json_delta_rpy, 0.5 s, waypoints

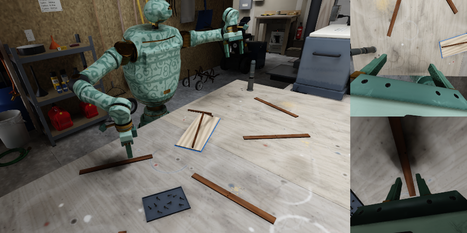R 465 -502 50, 0 0 -100, -89 46 0, 38. L 460 299 312, 23 -4 -97, -17 -98 0, 110. Base. Camera 1131 -826 601, -65 59 -48, 69 72 -6

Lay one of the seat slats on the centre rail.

{"right": {"position": {"x": 2.5, "y": -2.5, "z": -31.8}, "rotation": {"roll": 0.0, "pitch": 0.1, "yaw": -1.0}}, "left": {"position": {"x": 0.0, "y": 0.0, "z": -0.1}, "rotation": {"roll": 0.0, "pitch": -0.1, "yaw": 0.0}}}
